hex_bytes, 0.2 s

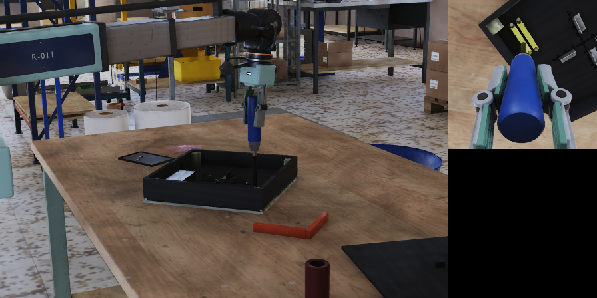R 61 374 1748, -11 99 -8, -61 0 79, 31. Base. Camera 583, -1 25 97, 100 2 0

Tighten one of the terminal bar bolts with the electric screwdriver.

7AE89D7FE800800800C69800800800
